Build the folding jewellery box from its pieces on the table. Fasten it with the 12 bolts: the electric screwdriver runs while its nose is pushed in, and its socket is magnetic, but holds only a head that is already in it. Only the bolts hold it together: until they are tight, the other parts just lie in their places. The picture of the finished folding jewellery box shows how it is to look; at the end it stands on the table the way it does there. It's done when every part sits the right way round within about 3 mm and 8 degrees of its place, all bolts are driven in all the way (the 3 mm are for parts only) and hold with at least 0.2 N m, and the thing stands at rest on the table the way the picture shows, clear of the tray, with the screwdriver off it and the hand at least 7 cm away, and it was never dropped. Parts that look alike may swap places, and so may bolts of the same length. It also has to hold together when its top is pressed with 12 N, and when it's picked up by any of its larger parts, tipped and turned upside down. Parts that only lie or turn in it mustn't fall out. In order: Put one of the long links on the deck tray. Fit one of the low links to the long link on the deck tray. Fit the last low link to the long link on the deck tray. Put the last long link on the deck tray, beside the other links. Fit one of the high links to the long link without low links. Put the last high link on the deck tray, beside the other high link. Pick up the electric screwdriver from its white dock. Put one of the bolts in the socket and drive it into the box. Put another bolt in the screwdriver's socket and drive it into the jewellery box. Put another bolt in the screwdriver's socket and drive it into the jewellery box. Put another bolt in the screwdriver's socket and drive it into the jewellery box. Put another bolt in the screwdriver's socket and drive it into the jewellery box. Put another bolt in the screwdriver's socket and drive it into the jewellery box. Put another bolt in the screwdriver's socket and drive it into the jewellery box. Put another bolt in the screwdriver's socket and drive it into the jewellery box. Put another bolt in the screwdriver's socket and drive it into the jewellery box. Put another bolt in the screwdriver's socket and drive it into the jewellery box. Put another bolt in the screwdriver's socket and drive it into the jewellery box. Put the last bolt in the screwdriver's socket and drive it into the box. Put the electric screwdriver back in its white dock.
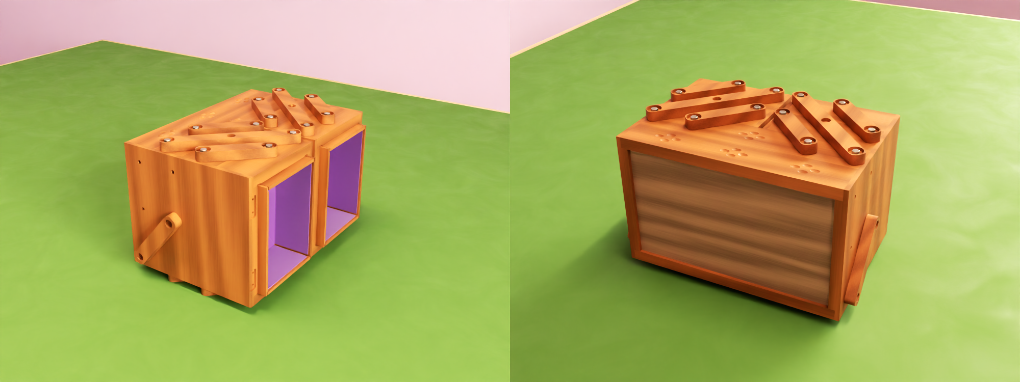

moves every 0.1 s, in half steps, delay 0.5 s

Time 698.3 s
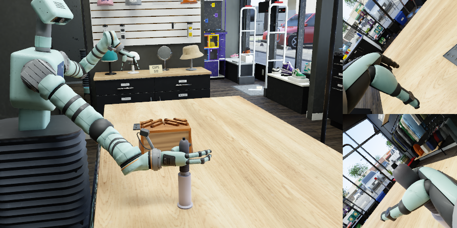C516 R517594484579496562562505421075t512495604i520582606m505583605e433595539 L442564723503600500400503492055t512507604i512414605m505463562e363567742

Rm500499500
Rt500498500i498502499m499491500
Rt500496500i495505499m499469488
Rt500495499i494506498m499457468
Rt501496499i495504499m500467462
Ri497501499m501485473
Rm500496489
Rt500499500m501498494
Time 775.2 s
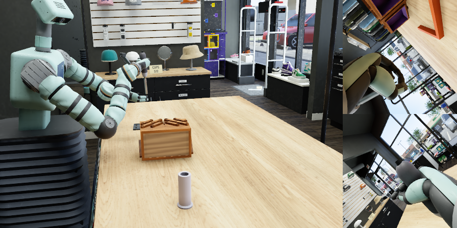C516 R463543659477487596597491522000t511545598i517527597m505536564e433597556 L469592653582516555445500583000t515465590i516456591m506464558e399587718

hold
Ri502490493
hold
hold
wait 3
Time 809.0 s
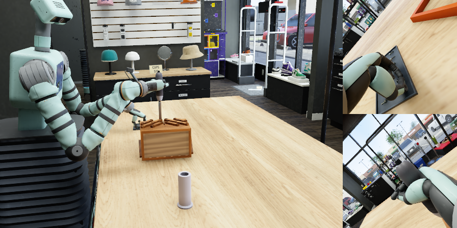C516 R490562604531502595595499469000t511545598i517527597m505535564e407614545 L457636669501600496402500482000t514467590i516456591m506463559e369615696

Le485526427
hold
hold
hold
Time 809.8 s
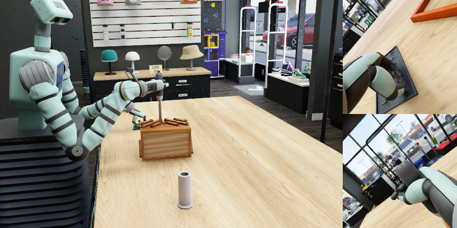C516 R490562604531502595595499469000t511545598i517527597m505535564e408614545 L457636668501600496402500482000t514467590i516456592m506463559e367619687

hold
hold
hold
hold
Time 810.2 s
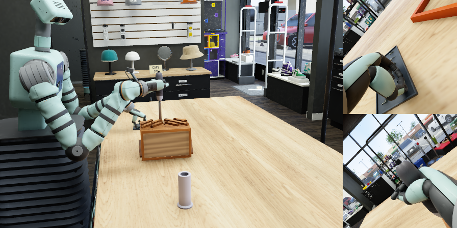C516 R490562604531503595595499469000t511545598i517527597m505535564e408614545 L457636669501600496402500482000t514467590i516456592m506463559e367619687

Rt508513493
hold
hold
Rt508513494
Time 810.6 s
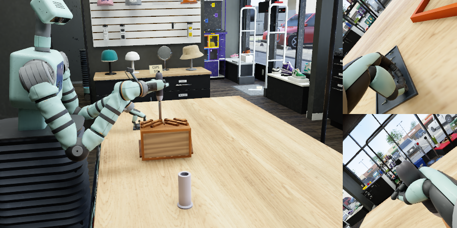C516 R490562604531503595595499469000t511545598i517527597m505535564e408614545 L457636669501600496402500482000t515467590i516456592m506463559e367619687

hold
hold
hold
Rt508514493
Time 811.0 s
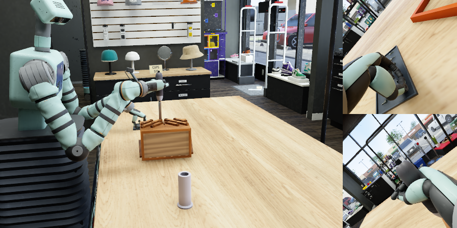C516 R490562604531503595595499469000t511545598i517527597m505535564e408614545 L457636669501600496402500482000t515467590i516456592m506463559e367619687

hold
hold
hold
hold
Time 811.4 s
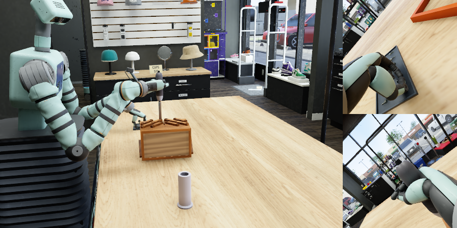C516 R490562604531503595595499469000t511545599i517527597m505535564e408614545 L457636669501600496402500482000t515467590i516456592m506463559e367619687

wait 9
R500498500
R500486500e512494484
R499468504502498500500e527484476
R492448515502494500500i502490493 L498498498
R484436529502488500500
R478432544500482500500
R474436554498476500500 L498494500t500498499
R471448561500472500500 L498484500
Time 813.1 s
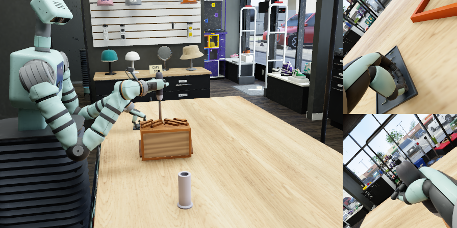C516 R490560604531502595595499469000t511545598i517527597m505535564e411612542 L457636669501600496402500482000t515467590i516456591m506463559e367619687

R468462568500468500500 L500466498502502500500
R462476572498466502500 L501444494508504499500
R461486577498464502500 L502428490514506498500e542494496
R459492579498464500500 L504428487523510494500
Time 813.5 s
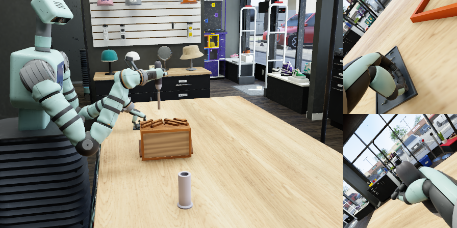C516 R487547612521501598598500479000t510545598i517527597m505535564e422606545 L457636668501600496402500482000t515467590i516456592m506463559e367619687

R459496581498464500500 L506438485529514494500
R459498581498462502500 L508448483533514493500
R459498579500464502500 L507456481533514493500
R461496579500464502500 L506462483533516493500
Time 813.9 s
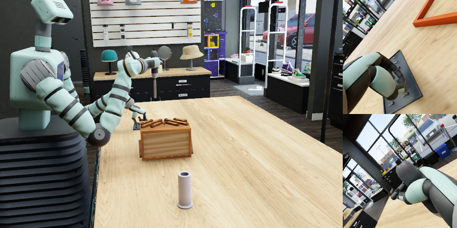C516 R479540627496502600600501504000t510545598i517527597m505535564e430600549 L457627668501600500401501484000t515467590i516456592m506463559e372618685

R461496579498464502500e530460528 L506464485533516493500
R463496576498464502500e532454526 L506466487531516493500
R463498574500464502500e531452530 L504466487531514493500
R462502572500464502500e529450532 L504468487531514493500e531482520
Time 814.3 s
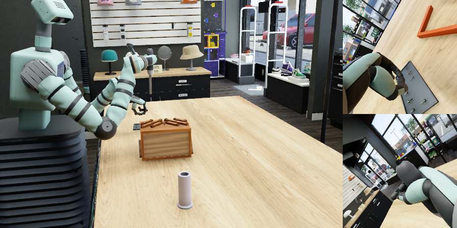C516 R469540645469502595595502531000t510545598i517527597m505535564e434595556 L459614665508597522401509495000t515467590i516456592m506463559e381616684

R467510566498468500500e521454533 L506470487533516493500
R475520550498476500500e510470529 L506472487533516493500
R482528531500484500500e503488518 L506476487531514493500
R492528511500492500500 L506478487531514491500
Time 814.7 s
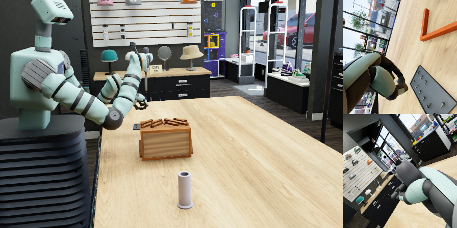C516 R460540662444501583583504556000t510545598i517527597m505535564e441585563 L461607663517588544401513510000t515467590i516456592m506463559e387613685

R496522499e499504494 L506480485531516493500
L504482485533516493500
L504484487533516493500
L504486487531516493500
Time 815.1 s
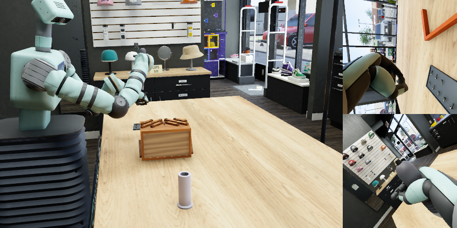C516 R454544675427501569569505573000t510545598i517527597m505535564e443579569 L463600661527573563404514525000t515467590i516456592m506463559e393609690

L506486487531514493500
L506486487531514493500
L506486487531514493500
L506490489527514494500
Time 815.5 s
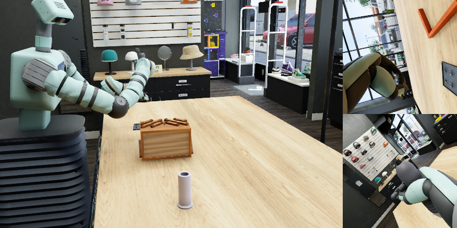C516 R453548676426500567567505574000t510545598i517527597m505535564e443580568 L465597658538556574408512538000t515467590i516456592m506463559e397605693

L504494489521512495500e521470517
L503496491516508496500
L501498494510504499500
hold
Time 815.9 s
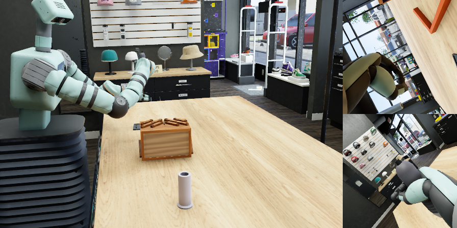C516 R453548676426500567567505574000t510545598i517527597m505535564e443580568 L467593655550532581414505551000t515466590i516456592m506463559e403598699

hold
Ri502489492
Rt509513493
hold
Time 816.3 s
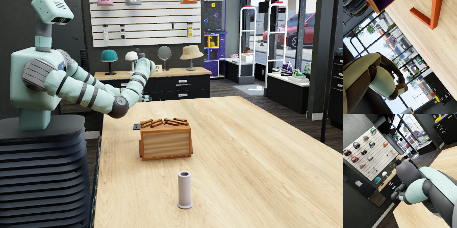C516 R453548676426500567567505574000t510545598i517527597m505535564e443580568 L469592654557517580418500558000t515466590i516456591m506463559e406594701

hold
hold
L498496498502500500500
hold
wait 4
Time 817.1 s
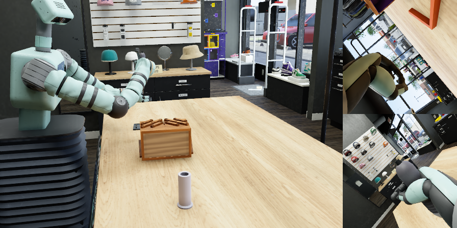C516 R453548676426500567567505574000t511545598i517527597m505535564e443580568 L469592653557516580419499558000t515466590i516456591m506463559e406594701

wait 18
Ri503489491
hold
Rt508512494i502489492
Ri502491494
hold
Ri502489492
hold
hold
hold
hold
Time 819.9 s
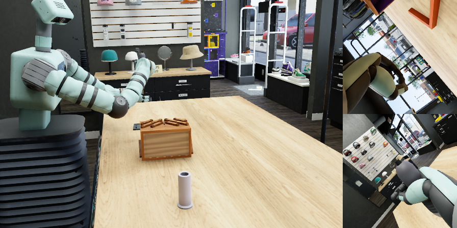C516 R453548676426500567567505574000t511545598i517527597m505535564e443580568 L469592653557516580419499558000t515466590i516456591m506463559e406594701

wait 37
R506488489498502498500
R517478477496506499500
R525480464496510499500 Lt499499500
R531492451498512498500
R526504456498510498500
R516512469
R506508485500502498500
R499502496 L498498500
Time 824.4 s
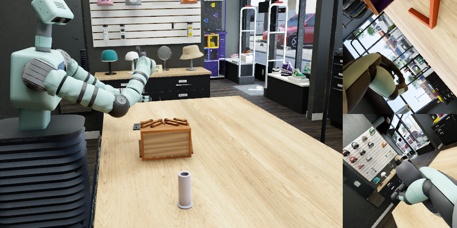C516 R456546673428502569569506572000t511545598i517527597m505535564e445577563 L469592653557516580419499558000t515466590i516456591m506463559e406594701

hold
hold
hold
hold
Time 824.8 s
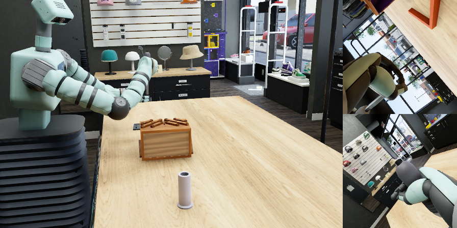C516 R462547665432503574574506567000t511545598i517527597m505535564e445579557 L469592653557516580419498558000t514466590i516456592m506463559e406594701

Lt501499499
hold
hold
hold
hold
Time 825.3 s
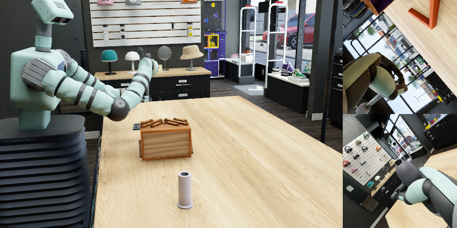C516 R462548665433503574574506567000t511545598i517527597m505535564e445579557 L469592653557516580419499558000t514466590i516456592m506463559e406594701

Lt500499500
hold
hold
hold
hold
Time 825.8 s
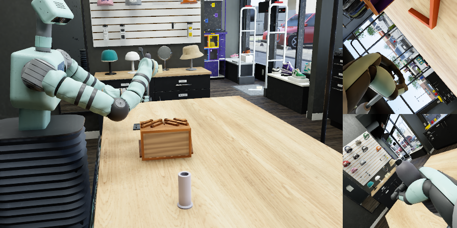C516 R462548665433503574574506567000t511545598i517527597m505535564e445579557 L469592653557516580419499558000t515467590i516456592m506463559e406594701

hold
hold
hold
hold
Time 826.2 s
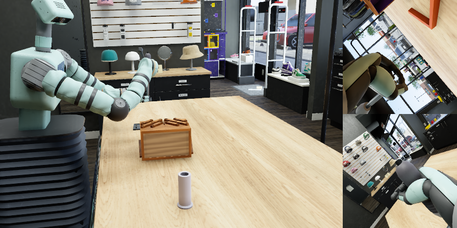C516 R462548665433503574574506567000t511545598i517527597m505535564e445579557 L469592653557516580419499558000t515467590i516456592m506463559e406594701

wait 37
R494496499
R488496500
hold
hold
R496498499
hold
R498500498
R498500498
R498500498
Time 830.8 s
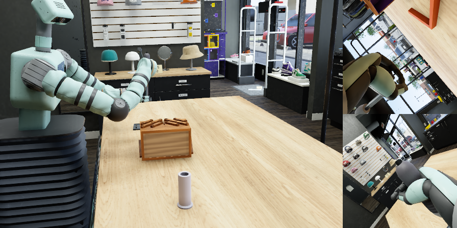C516 R460548665433503574574506567000t511545598i517527597m505535564e445580557 L469592653557516580419499558000t515467590i516456592m506463559e406594701

R496500499
hold
R495496497
R493496495
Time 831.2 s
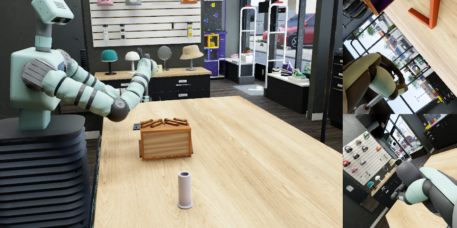C516 R460549665433503574574506567000t511545598i517527597m505535564e445580557 L469592653557516580419499558000t515467590i516456592m506463559e406594701

hold
R495496497
R497496494
R499496496
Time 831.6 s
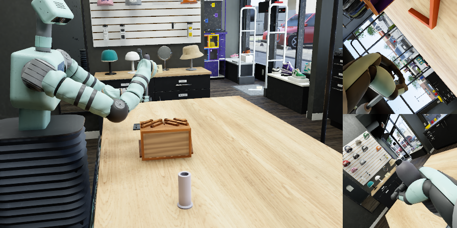C516 R460549665433503574574506567000t511545598i517527597m505535564e445581556 L469592653557516580419499558000t515467590i516456592m506463559e406594701

R502498498
R500498500498498500500 Li500501499
R498496500500494500500
R493496497502492500500
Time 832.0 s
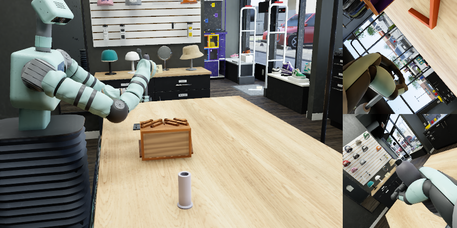C516 R460549664433503574574506567000t511545598i517527597m505535564e444581556 L469592653557516580419499558000t515467590i516456592m506463559e406594701

R491496493504492497500
R491494491505498495500
R490494489507508493500
R492496487507516493500
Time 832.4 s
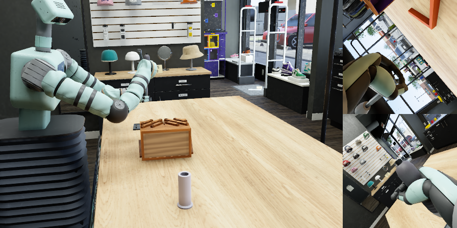C516 R460549664432503573573506568000t511545598i517527597m505535564e444581556 L469592653557516580419499558000t515467590i516456592m506463559e406594701

R492496487509518495500
R492496489509510495500
R492496489507500495500
R493496491504492497500 L498496500
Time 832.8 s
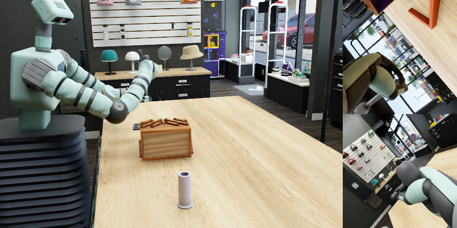C516 R459549663430501571571502570000t511545598i517527597m505535564e443583556 L469592653557516580419499558000t515467590i516456591m506463559e406594701

R491498493502490498500
R493498497502492498500
R496496499
hold
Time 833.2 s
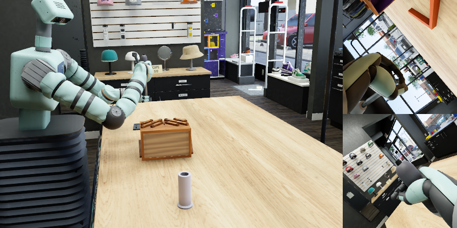C516 R458549660437499578578495563000t511545598i517526597m505535564e440587553 L469592653557516580419499558000t515467590i516456591m506463559e406594701

R498492500
R498490500
R498488498
R498486498 Lt500498499
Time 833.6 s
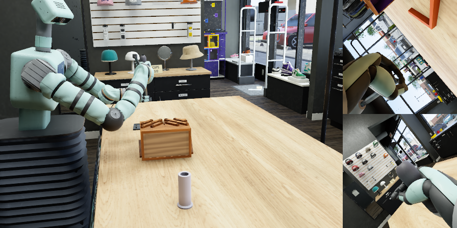C516 R457549659433498574574493567000t511545598i517526597m505535564e440588554 L469592653557516580419499558000t515467590i516456592m506463559e406594701

R498484498
R498482500
R498482500
R498486498
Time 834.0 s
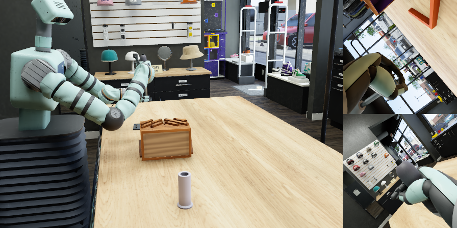C516 R457548659432498574574493567000t511545598i517526597m505535564e440588554 L469592653557516580419499558000t515467590i516456591m506463559e406594701

hold
hold
hold
hold
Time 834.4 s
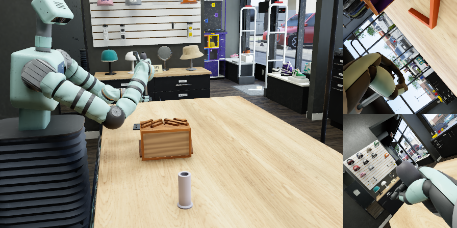C516 R457545659432498574574493567000t511545598i517526597m505535564e442585554 L469592653557516580419499558000t515466590i516456592m506463559e406594701

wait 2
R497496507496500501500
R499494520492500503500
R499492536489502506500
R497490551485502508500
R492496554487500508500 Lt501498499i500501500
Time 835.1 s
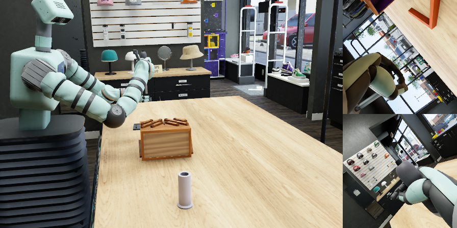C516 R457544659432498574574493567000t511545598i517526597m505535564e442585554 L469592653557516580419499558000t515466590i516456592m506463559e406594701

R485506547493500505500
R483510535
R485508522
R492504511
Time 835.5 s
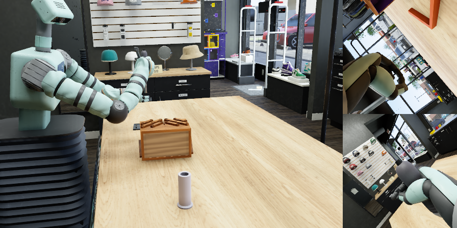C516 R458544667433500574574502567000t511545598i517526597m505535564e445579558 L469592653557516580419498558000t515466590i516456592m506463559e406594701

hold
hold
hold
hold
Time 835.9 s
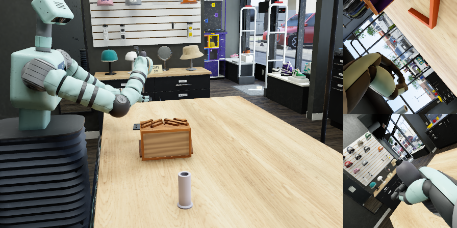C516 R455546675432501574573505568000t511545598i517526597m505535564e445578564 L469592653557516580419499558000t515466590i516455592m506463559e406594701

Lt500499499
hold
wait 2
Lt500498499
hold
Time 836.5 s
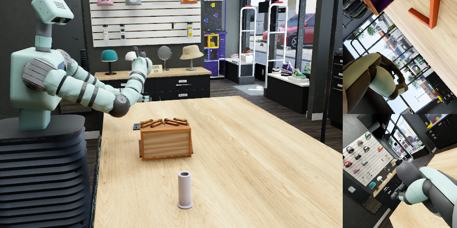C516 R455547676432501574574505567000t511545598i517526597m505535564e445578565 L469592653557516580419499558000t515466590i516455592m506463559e406594701

hold
Li500502499
hold
hold
